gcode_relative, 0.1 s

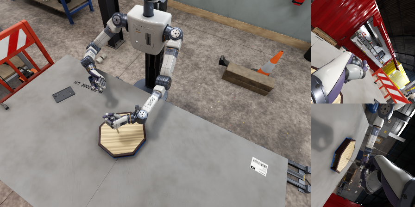R 611 -122 185, 91 27 -31, -28 96 0, 0, tips 18 38 106, 20 51 108, 7 45 63, -10 43 56, -22 42 51. L 772 40 224, 0 -100 4, -99 -1 -16, 0, tips 36 -64 102, 19 -35 72, 5 -33 72, -9 -29 69, -21 -28 67. Base. Camera 1071 446 1048, -51 -17 -84, -38 92 5

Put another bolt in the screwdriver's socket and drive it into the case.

T1 G91 G1 X-1.2 Y3.8 Z1.5 A0.3 B-1.4 C-0.1 S0.0
T2 M100 (ring) 0.6 0.1 0.9
